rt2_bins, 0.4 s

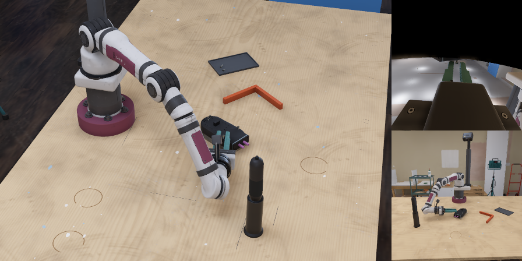R 372 -56 52, -15 98 -11, -99 -15 2, 13. Camera 686 -1460 1160, -21 77 -60, 96 26 -1

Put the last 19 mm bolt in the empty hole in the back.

0 128 125 131 128 128 128 213
